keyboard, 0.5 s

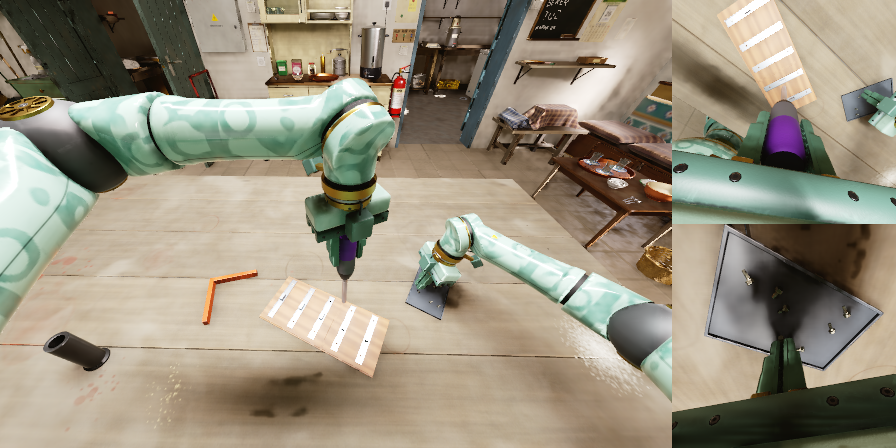R 244 565 355, -24 97 -4, 14 0 -99, 2. L 17 298 245, 1 100 -1, 91 0 41, 33. Base. Camera 1343, 0 68 73, 100 0 0

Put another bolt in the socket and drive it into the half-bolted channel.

R> z3 L> x10
